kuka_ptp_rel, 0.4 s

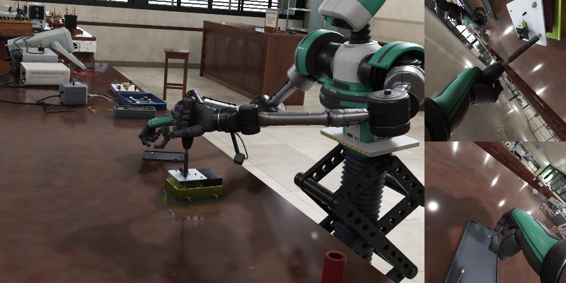R joints 31 32 -20 94 5 -70 50, 620 -318 22, 16 -3 -99, 87 -46 16, 2, tips 18 34 107, 18 59 108, 6 43 74, -10 40 66, -21 39 59. L joints 86 48 -89 91 -4 -1 -9, 706 104 203, 99 -9 -11, 10 98 14, 0, tips 35 -64 103, 20 -40 66, 6 -38 66, -10 -35 62, -22 -33 59. Torso joints 210. Base. Camera 1105 1400 540, -37 -89 -26, -93 36 8

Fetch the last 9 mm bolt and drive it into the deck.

R: PTP_REL {A1 0.19, A2 -0.13, A3 -0.11, A4 -0.36, A5 -0.04, A6 0.10, A7 -0.05}
L: PTP_REL {A1 1.79, A2 -0.09, A3 -1.37, A4 -0.08, A5 0.69, A6 0.02, A7 0.56}
L: SET_middle({middle_x -1.4, middle_y -0.4, middle_z -0.5})
